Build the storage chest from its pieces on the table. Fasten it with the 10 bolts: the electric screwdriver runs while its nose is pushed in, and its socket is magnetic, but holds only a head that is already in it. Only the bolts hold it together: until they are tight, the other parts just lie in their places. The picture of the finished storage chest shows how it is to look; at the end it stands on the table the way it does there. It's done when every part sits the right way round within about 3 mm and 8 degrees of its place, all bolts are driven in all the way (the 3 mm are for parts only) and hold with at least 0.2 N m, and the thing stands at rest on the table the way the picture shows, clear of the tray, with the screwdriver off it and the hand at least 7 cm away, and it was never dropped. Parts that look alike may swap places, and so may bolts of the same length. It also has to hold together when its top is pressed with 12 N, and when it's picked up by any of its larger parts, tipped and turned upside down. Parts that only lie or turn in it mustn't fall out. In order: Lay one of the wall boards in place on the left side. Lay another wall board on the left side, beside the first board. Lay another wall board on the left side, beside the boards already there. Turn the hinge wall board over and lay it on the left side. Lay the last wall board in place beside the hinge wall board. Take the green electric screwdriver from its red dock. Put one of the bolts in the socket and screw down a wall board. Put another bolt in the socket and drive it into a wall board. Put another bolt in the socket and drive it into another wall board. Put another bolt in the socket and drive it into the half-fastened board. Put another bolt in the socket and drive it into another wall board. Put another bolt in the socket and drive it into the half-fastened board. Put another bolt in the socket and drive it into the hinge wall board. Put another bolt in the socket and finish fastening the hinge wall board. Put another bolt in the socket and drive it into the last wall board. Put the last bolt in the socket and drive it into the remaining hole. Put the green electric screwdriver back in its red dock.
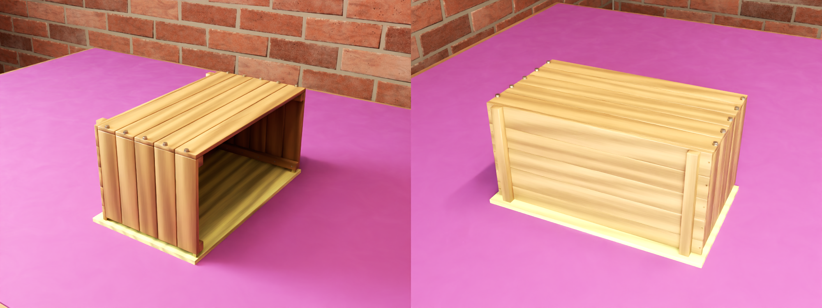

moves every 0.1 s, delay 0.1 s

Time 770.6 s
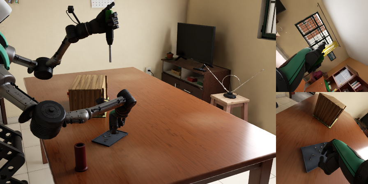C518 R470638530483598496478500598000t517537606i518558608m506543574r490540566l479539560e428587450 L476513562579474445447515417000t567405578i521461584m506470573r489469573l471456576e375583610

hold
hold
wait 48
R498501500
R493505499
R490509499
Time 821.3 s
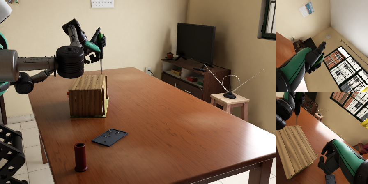C518 R439574594492599513581499559000t517536606i519558608m506543574r490540566l479539559e439550492 L454549672596474510514515402000t567405578i521462583m505471572r489470572l471456576e343604614

hold
hold
hold
hold
hold
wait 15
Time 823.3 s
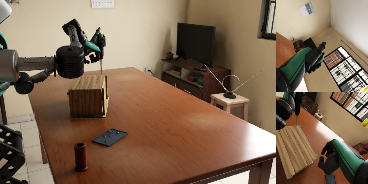C518 R439574594492599513581499559000t517536606i519558608m506543574r490540566l479539559e439550492 L454549672596474510514515402000t567405578i521462583m505471572r489470572l471456576e343604614

hold
hold
hold
hold
hold
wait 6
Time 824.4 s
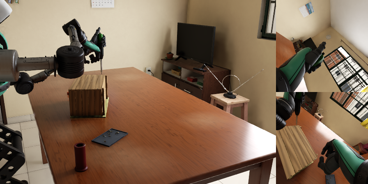C518 R439574594492599513581499559000t517536606i519558608m506543574r490540566l479539559e439550492 L454549672596474510514515402000t567405578i521462583m505471572r489470572l471456576e343604614

L501501501e505503494
L502505502
L502505501
L500501499e503503494
L499502498
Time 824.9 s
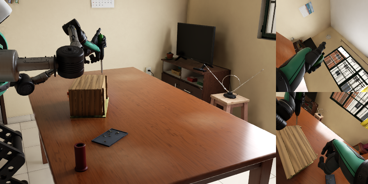C518 R439574594492599513581499559000t517536606i519558608m506543574r490540566l479539559e439550492 L455550673596475510514516402000t567405578i521462583m506471572r489470572l471457576e345605612

L499503499
L499502500
L499501499m500498495
hold
L500499499500500500500
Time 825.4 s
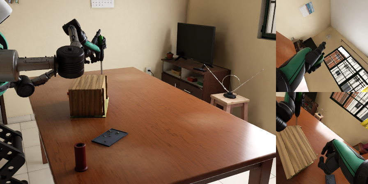C518 R439574594492599513581499559000t517536606i519558608m506543574r490540566l479539559e439550492 L455552672596475510514515402000t567405578i521462583m505471572r489470572l471456576e345607609

hold
hold
hold
hold
hold
hold
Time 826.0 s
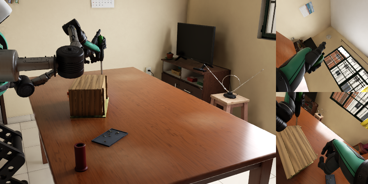C518 R439574594492599513581499559000t517536606i519558608m506543574r490540566l479539559e439550492 L455552672596475510514515402000t567405578i521462583m505471572r489470572l471456576e345607609

hold
hold
hold
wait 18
R501503496500499499500 L500500499
R504509491500496500500 L500502499
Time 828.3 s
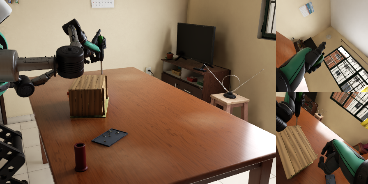C518 R439574594492599513581499559000t517536606i519558608m506543574r490540566l479539559e439550492 L455552672596475510514515402000t567405578i521462583m505471572r489470572l471456576e345607609

R509517483500492500500 L501504499
R515525475500489500500 L501506500
R517532470500487501500e506518458 L501506500
R516535469500486501500 L500507501
R515536468500485501500
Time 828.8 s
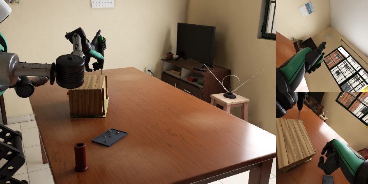C518 R444584584490599511571499570000t517536606i519558608m506543574r490540566l479539559e442556478 L455553672596475509514516402000t568405578i521462583m506471572r489470572l471456576e346607608

R516537466500484501500
R517537465500485501500
R518536465500485501500 L501505501
R518535466500485500500
R518534466500485500500
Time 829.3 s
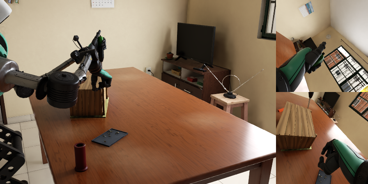C518 R452603566486599508550500587000t517536606i519558608m506543574r490540566l479539559e440566457 L455554672596475509514516402000t568406578i521462583m506471572r489470572l471456576e346607608

R517535466500485501500e490506474 L500505501
R518537467500485501500 L499506501e500502495
R518537466500485500500
R516537464500484500500 L500506502
R514534467500485500500
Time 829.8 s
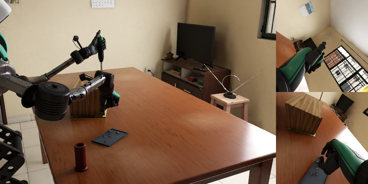C518 R461622548484599504525500597000t517536606i519558608m506543574r490540566l479539559e435570444 L455554672596475509514516402000t568406578i521462583m506471572r489470572l471456576e345607608

R511534473500487501500
R508531482500492501500 L500505502
R504525492500496500500
R501515498 L500505502
R500506500
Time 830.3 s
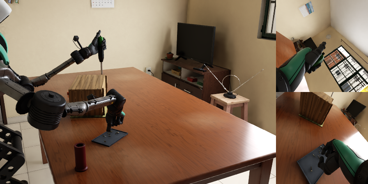C518 R466638536482598502506499600000t517536606i519558608m506543574r490540566l479539559e431576442 L455554672596475509514516402000t568406578i521462583m506471572r489470572l471456576e345607608

R500501501 L500506502
hold
hold
hold
L500505501
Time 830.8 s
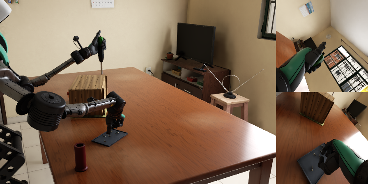C518 R466639536483598502506499600000t517536606i519558608m506543574r490540566l479539559e431577442 L455554672596475509514516402000t568406578i521462583m506471572r489470572l471456576e345607608

hold
hold
hold
L499505501
hold
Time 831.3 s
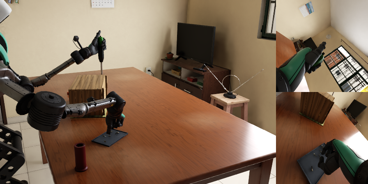C518 R466639536483598502506500600000t517536606i519558608m506543574r490540566l479539559e431577442 L455554672596475509514516402000t568406578i521462583m506471572r489470572l471456576e345607608

hold
L501505502
hold
L500505501
hold
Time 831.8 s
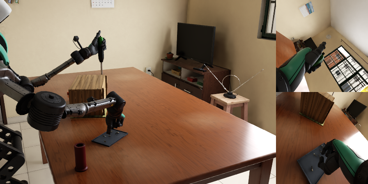C518 R466639536483598502506500600000t517536606i519558608m506543574r490540566l479539559e431577442 L455554672596475509514516402000t568406578i521462583m506471572r489470572l471456576e345607608

L500506501
hold
hold
hold
hold
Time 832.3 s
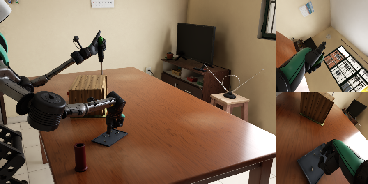C518 R466639536483598502506500600000t517536606i519558608m506543574r490540566l479539559e431577442 L455555672596475509514516402000t568406578i521462583m506471572r489470572l471456576e345607608

hold
hold
hold
hold
hold
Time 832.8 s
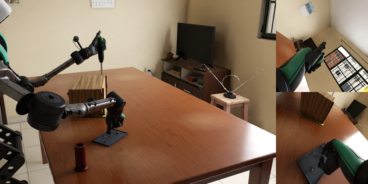C518 R466639536483598502506500600000t517536606i519558608m506543574r490540566l479539559e431577442 L455555672596475509514516402000t568406578i521462583m506471572r489470572l471456576e345607608

hold
hold
hold
hold
hold
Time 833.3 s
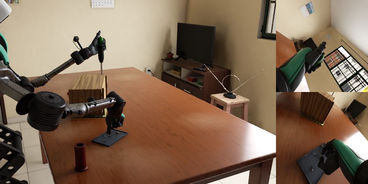C518 R466639536483598502506500600000t517536606i519558608m506543574r490540566l479539559e431577442 L455555672596475510514516402000t568406578i521462583m506471573r489470572l471456576e346608607

L500504501
L500502501
L500500501
L499499502
L499499501
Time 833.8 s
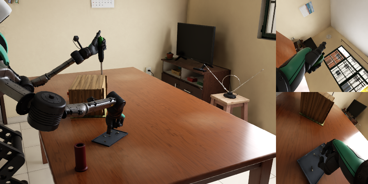C518 R466639536483598502506500600000t517536606i519558608m506543574r490540566l479539559e431577442 L455554672596475509514516402000t568406578i521462583m506471573r489470572l471456576e345607608

hold
hold
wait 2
L500501501
hold
hold
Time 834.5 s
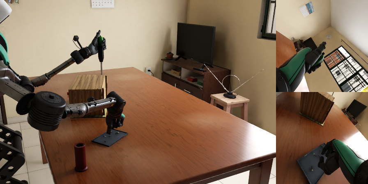C518 R466639536483598501506500600000t517536606i519558608m506543574r490540566l479539559e431577442 L455554672596475510514515402000t568406578i521462583m506471573r489470572l471456576e345607608

hold
hold
hold
hold
hold
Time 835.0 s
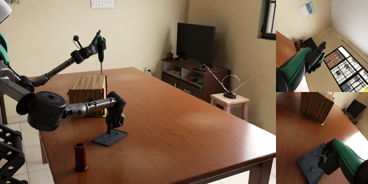C518 R466639536483598501506500600000t517536606i519558608m506543574r490540566l479539559e431577442 L455554673596475510514515402000t568406578i521462583m506471573r489470572l471456576e345607608

hold
hold
hold
hold
hold
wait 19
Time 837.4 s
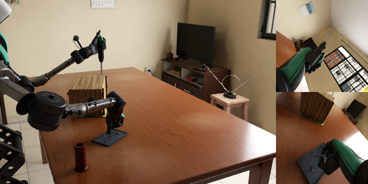C518 R466639536483598501506500600000t517536606i519558608m506543574r490540566l479539559e431577442 L455554673596475510514515402000t568406578i521462583m506471573r489470572l471456576e345607608

hold
hold
hold
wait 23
R499501500 L499500500500498500500
R497503500499499500500 L500500502500494500500e509504489
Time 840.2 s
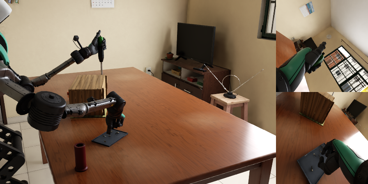C518 R466639536483598501506500600000t517536606i519558608m506543574r490540566l479539559e431577442 L455554673596475510514515402000t568406578i521462583m506471573r489470572l471456576e345607608

R495505500 L500500502500493500500
R493507501500498500500 L500500502500495500500
R493508501 L500500501500499500500
R494508501500499500500 L500500500500502499500
R496506501500499500500 L500500499500504499500
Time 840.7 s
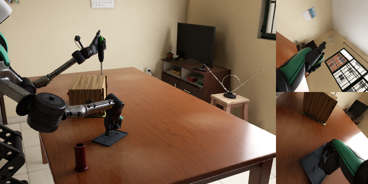C518 R464642536482598501504500600000t517536606i519558608m506543574r490540566l479539559e431578442 L455554673595475517521515403000t568406578i521462583m506471573r489470572l471456576e349608605

R497506501 L500499500
R499505500e501498501 L500498500500501500500
R500505500 L500497500
R501504500 L500496500
R499504500 L499495499
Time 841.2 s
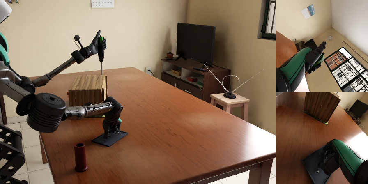C518 R462645537482598500503500600000t517536606i519558608m506543574r490540566l479539559e431578443 L455554673596475514518515403000t568406578i521462583m506471572r489470572l471456576e347607607

R499502499 L499494499
hold
L500496499
hold
hold
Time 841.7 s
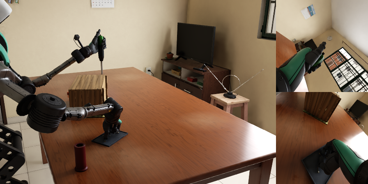C518 R462646537482598501503500600000t518536606i519558608m506543574r490540566l479539559e431578443 L455552673596474514518515403000t568406578i521462583m505471572r489470572l471456576e348607607

hold
Rt500500501
Ri499499500
hold
hold
Rt500499501
hold
Ri499500501
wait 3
Rt500499501
Ri500499500
Rt500504500i501495500
hold
Rt500504500i501495500
Rt500503500
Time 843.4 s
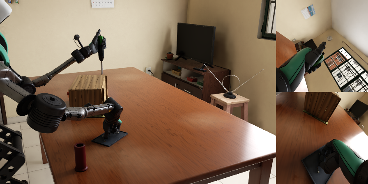C518 R462646537483598501503500600000t518540606i519553608m506543574r490540566l479539559e431578443 L455552673596474514518515403000t568406578i521462583m505471572r489470572l471456576e348607607

Rt500499500i500499500
Rt500502498i500497498m500500499r500501499l500500499
Rt501504497i501495497m500500497r500500497l501500497
Ri501496497
Rm500500497r500500497
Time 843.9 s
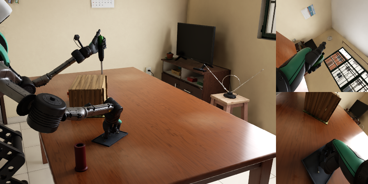C518 R462646537483598501503500600000t518539606i520552608m506543572r490540564l479539558e431578443 L455552673596474514518515403000t568406578i521462583m505471572r489470572l471456576e348607607

Ri500496498m500500497r500500497l500500497
Rm500500497
Rm500500497r500500497
Rm500500497r500501497l500501498
Rm500500497
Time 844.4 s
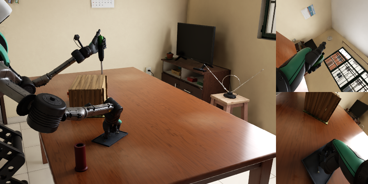C518 R462646537482598500503500600000t518540606i519552608m507544568r490540560l479539554e431578443 L455552673596474514518515403000t568406578i521462583m505471572r489470572l471456576e348607607

Rm500500497r500501498l500501498
Rm500500497
Rm500501498r499501498l500501499
Rl500501499
Rm500501499r499501499
Rr500502499l500501499
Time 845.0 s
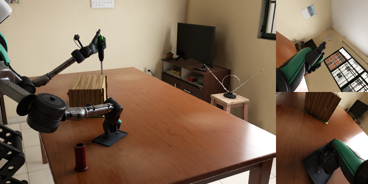C518 R462646537482598500503500600000t518540606i519552608m507545563r490543556l478541551e431578443 L455552673596474514518515403000t568406578i521462583m505471572r489470572l471456576e348607607

hold
Rt500504498
hold
hold
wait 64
L500496499
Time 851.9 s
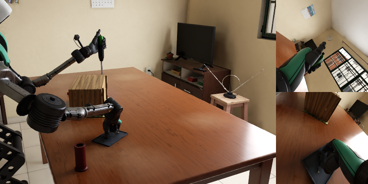C518 R462646537482598500503500600000t517540606i519552608m507545563r490543556l478542551e431578443 L455552673596474514518515403000t568406578i521462583m505471572r489470572l471456576e348607607

L500491499
R500496499 L500484497e498493511
R500489499 L501479494500501501500
R500477501501502500500 L503479486500503501500
R500468502503505501500 L505482478500505501500
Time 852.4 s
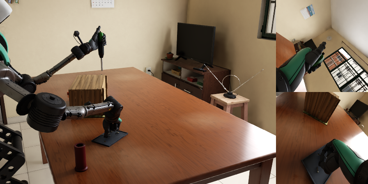C518 R462644537482598500503500600000t517539606i519552608m507545563r490543556l478542551e431578442 L455546672596474513517515403000t568406578i521462583m505471572r489470572l471456576e348605610

R500460501505509502500 L507487471501506501500e497498506
R500453499507513503500 L508489467501507501500
R501449498509515504500 L508491465500507501500e498500501
R502447498510516504500 L507491464500507500500e499499500
R501448499510516504500 L507491465500507500500
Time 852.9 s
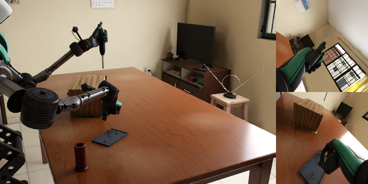C518 R463621537480597516524489597000t517539606i519552608m507545563r490543556l478542551e429571434 L459540656597475502506515401000t568406578i521462583m505471572r489470572l471456576e347604611

R498450501510516504500 L506491466500507501500e500499502
R498451502510516504500 L506490466500507501500e501498503
R501452501510517504500 L506490467500507501500
R502455500510516504500 L507489466501507501500e505497501
R501458500510516504500 L508489466501507501500e506497501
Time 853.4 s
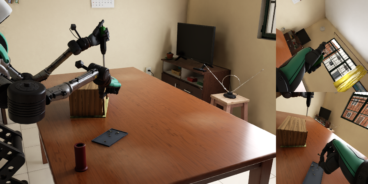C518 R463595539482591538552476582000t517539606i519552608m507545563r490543556l478542551e425563424 L463536638596475490494515401000t568406578i521462583m505471572r489470572l471456576e348604611

R501462501510515504500 L508489465500507500500e507497500
R502464504511515504500 L508491465500507500500
R503469507511515504500 L508491465500507501500e509497498
R505473510512515504500 L507490466501507501500e509496499
R506478512513515503500t501505497 L507491467501507501500e509496500
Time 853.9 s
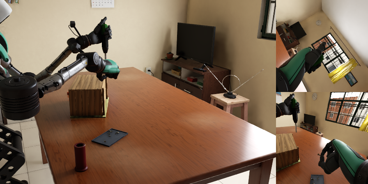C518 R465576541489581558573467559000t517539606i519552608m507545563r490543556l478542551e422558420 L467532619594475479482515403000t568406578i521462583m505471572r489470572l471456576e353603609

R506483514513514503500 L507491468500507501500
R506491516514513503500e505511509 L506490467500507501500e510495498
R506496518515513503500 L506490466500507500500e510495497
R505503517515512504500 L506491465501507500500
R505507515516511504500 L507492465501507501500
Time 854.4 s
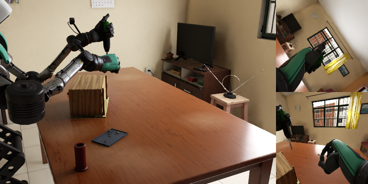C518 R469570550502563577586460531000t517539606i519552608m507545563r490543556l478542551e425563423 L470527602591474467470515406000t568406578i521462583m505471572r489470572l471456576e358601607

R505509513516510504500 L507490465501507501500e513494495
R504511511517510505500 L508490466500507501500
R503513509517510506500 L507490466500507501500e514493494
R502515507517509506500 L506491465500507501500e513494493
R502516506517508506500 L506491465501507500500e513490499
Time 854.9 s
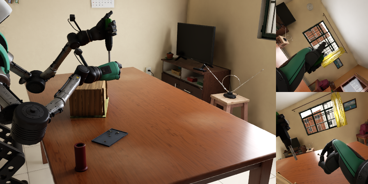C518 R471575557511539591593464504000t517539606i519552608m507545563r490543556l478542551e422581431 L474523583586475456459515410000t568406578i521462583m505471572r489470572l471456576e365599603

R501518505517508506500e476542518 L507492466501506500500e513486504
R501519504517507506500 L507491466500506501500e513483507
R500519503517507506500 L507490466500507501500e514481505
R500520503517507507500 L507490466501507501500e514484500
R499521503517506507500 L506492466501507501500
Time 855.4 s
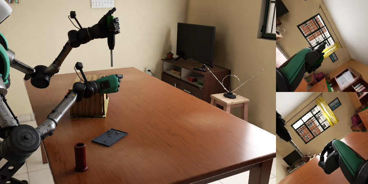C518 R472583559520513597596477483000t517539606i519552608m507545563r490543556l478542551e409603440 L478519565581475446449515416000t568406578i521462583m505471572r489470572l471456576e372592603

R499521502517506507500 L506492469500506501500e513491491
R500521501517506507500e443533543 L506493474500505501500
R500519501516506506500 L504494481501504500500
R499516501513505505500 L502495487501503500500
R498510501509503504500 L501496493
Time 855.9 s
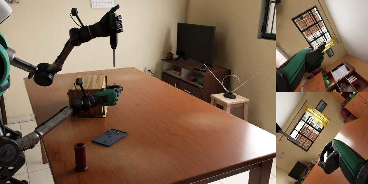C518 R473593560530487595595496469000t517539606i519551607m507545563r490543556l478542551e383620459 L481516551575475439441515421000t568406578i521462583m505471572r489470572l471456576e379588598

hold
R499500499501501500500
R500499499
L499499500
hold
